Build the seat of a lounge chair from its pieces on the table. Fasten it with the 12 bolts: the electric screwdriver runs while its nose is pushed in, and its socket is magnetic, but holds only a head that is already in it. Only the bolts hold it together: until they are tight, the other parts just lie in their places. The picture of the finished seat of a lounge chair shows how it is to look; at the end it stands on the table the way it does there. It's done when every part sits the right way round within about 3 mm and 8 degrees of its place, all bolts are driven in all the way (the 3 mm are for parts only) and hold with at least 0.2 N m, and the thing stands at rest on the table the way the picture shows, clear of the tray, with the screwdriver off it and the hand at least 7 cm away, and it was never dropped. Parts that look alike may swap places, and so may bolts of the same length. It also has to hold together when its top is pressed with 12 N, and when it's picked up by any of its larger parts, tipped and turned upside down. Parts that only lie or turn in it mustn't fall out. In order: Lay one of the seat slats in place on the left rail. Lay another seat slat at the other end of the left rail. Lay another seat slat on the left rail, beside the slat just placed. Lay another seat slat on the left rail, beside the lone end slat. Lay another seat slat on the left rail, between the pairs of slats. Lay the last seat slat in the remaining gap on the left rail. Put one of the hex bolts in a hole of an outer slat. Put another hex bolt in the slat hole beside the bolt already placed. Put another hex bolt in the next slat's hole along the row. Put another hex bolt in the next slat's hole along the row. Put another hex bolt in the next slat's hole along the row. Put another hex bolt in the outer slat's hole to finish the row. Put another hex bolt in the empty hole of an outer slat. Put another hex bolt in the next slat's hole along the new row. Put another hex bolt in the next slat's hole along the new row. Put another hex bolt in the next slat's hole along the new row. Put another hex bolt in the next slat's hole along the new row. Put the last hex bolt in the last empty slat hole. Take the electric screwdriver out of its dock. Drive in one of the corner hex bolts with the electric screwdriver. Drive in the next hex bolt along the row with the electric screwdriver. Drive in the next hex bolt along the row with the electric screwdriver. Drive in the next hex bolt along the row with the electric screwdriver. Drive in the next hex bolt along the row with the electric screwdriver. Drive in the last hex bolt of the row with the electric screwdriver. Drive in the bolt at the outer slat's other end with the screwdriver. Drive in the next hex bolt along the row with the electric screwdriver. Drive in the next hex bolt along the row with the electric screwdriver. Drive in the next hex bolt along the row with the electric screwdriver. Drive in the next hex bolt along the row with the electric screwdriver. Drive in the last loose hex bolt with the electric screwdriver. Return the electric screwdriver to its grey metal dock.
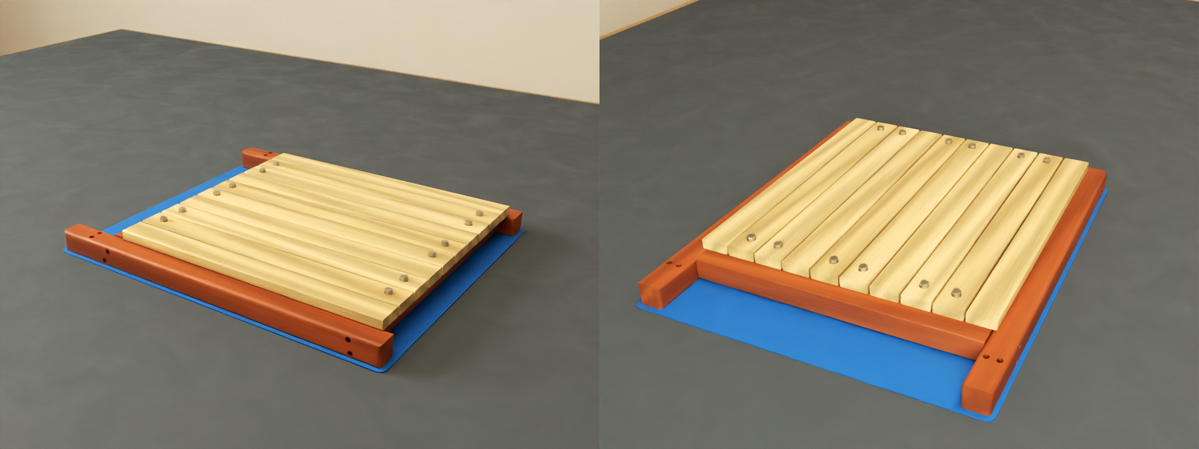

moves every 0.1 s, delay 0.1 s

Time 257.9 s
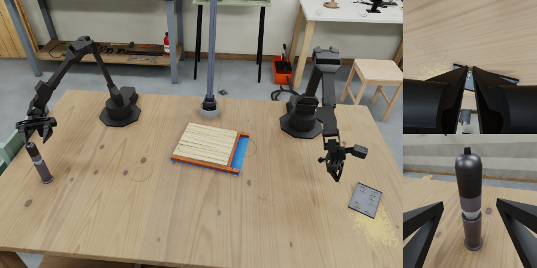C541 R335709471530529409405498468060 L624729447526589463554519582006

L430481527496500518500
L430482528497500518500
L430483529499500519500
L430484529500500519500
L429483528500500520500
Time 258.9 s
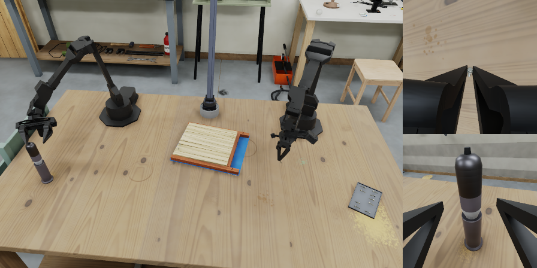C541 R335709471530529409405498468060 L570723470482593468539536584006

L429487532506500518500
L429488534508501518500
L430490536509501517500
L430490537510500516500
L431491538510500515500
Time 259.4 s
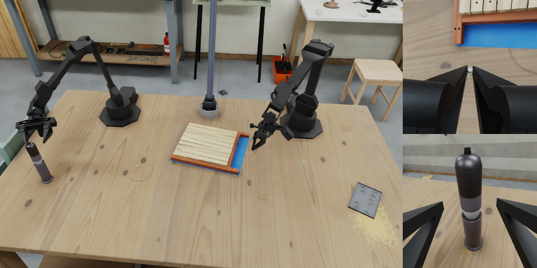C541 R335709471530529409405498468060 L546722482464591479533534588006

L431491539511500515500
L432491539511500514500
L432492539512500513500
L432493540512500512500
L432496540512500511500
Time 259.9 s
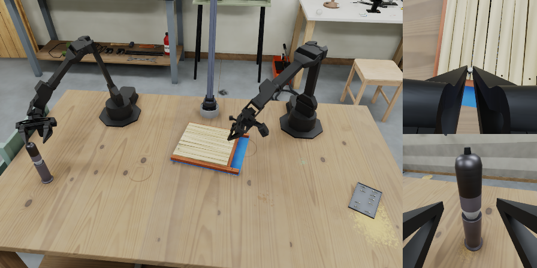C541 R335709471530529409405498468060 L519723500449586495528522594006

L431497539512500510500
L431498537511500509500
L430500533511500508500
L431503529510501508500
L436504524508501507500
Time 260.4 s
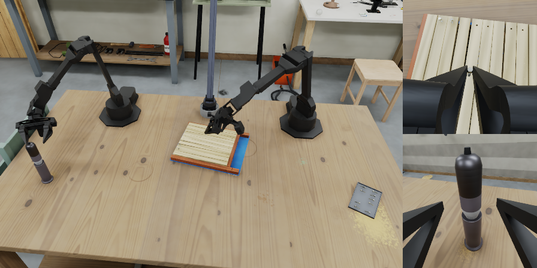C541 R335709471530529409405498468060 L494726514442581509527509596006

L444505518506501506500
L455502511504500505500
L467500506
L477496503
L483494502500500504500
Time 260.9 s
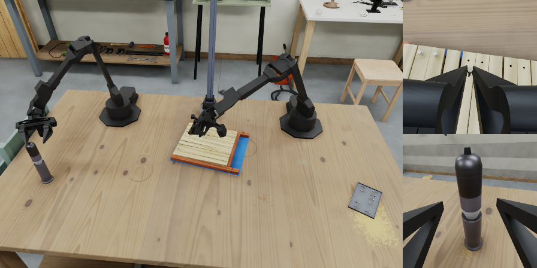C541 R335709471530529409405498468060 L479732518440578514527504596006

L486492502
L488491502
hold
hold
hold
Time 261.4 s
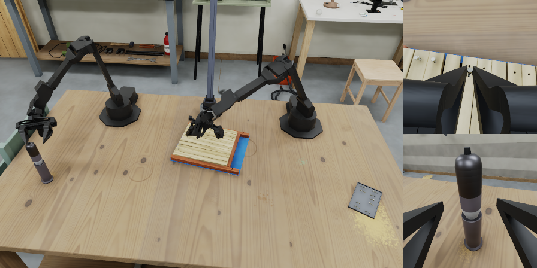C541 R335709471530529409405498468060 L477733519439578514527503596006

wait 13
L493488501
L491490502
L488492503
L486494504
L486495504
L487495504
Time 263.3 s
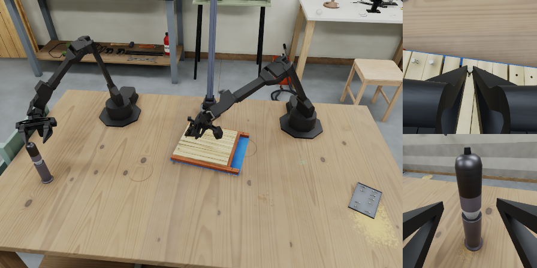C541 R335709471530529409405498468060 L476735519439578514527504596006

L488494503
L489492502
L491492501
hold
L492490500
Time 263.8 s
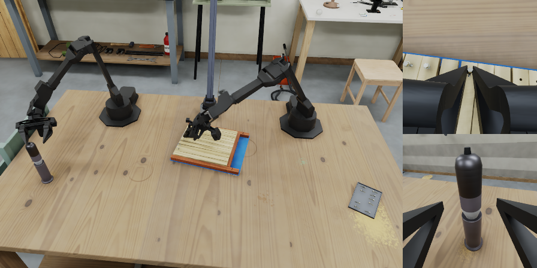C541 R335709471530529409405498468060 L474737520439578514527504596006

hold
L492490500
hold
hold
L492490500
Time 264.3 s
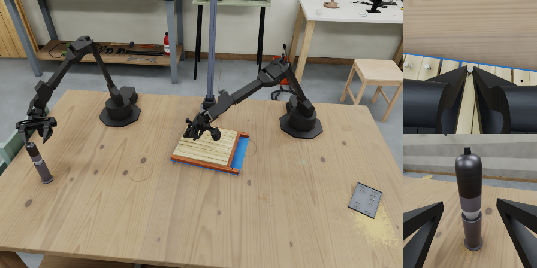C541 R335709471530529409405498468060 L474737520439578514527504596006

hold
hold
L494491500499501502500
L495491501
L496491501499501501500
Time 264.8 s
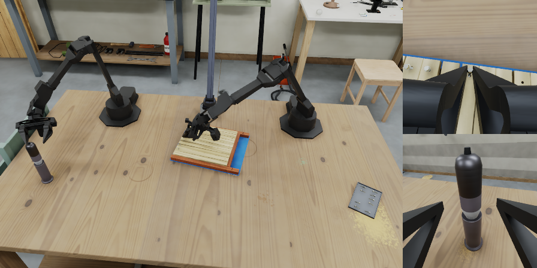C541 R335709471530529409405498468060 L473738520439578514527504596006

hold
hold
L496490500499501502500
hold
hold
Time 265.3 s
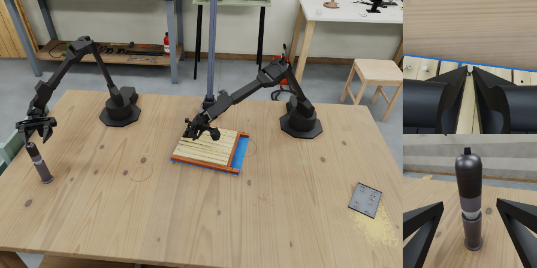C541 R335709471530529409405498468060 L473738520440578514528504596006

hold
hold
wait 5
L496489499
L497484498500500506500
L498479496501499510500
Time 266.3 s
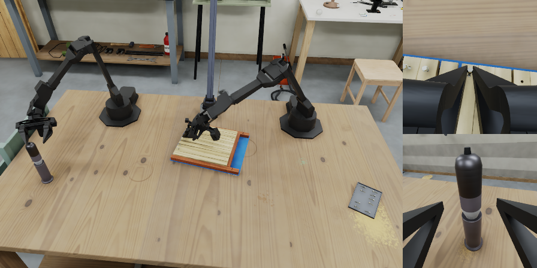C541 R335709471530529409405498468060 L473738520439578515529504596006

L500479496504498514500
L500478496506497517500
L500483495506496516500
L500489494506496513500
L498490493504496510500
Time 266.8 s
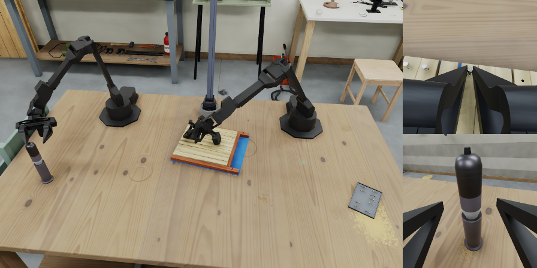C541 R335709471530529409405498468060 L474739520429567519528502596006

L495489492
L495490492
L496491493500498503514
L496492494500499503507
hold
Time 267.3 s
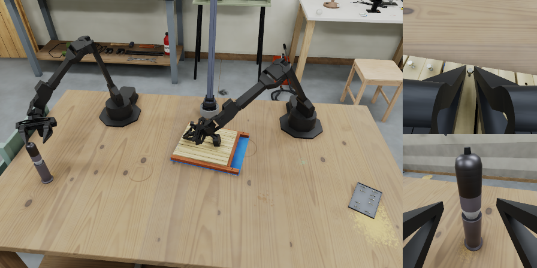C541 R335709471530529409405498468060 L474738519425564519526501597013

hold
L497490495
L499486497
L502481497500499503504
L505477497
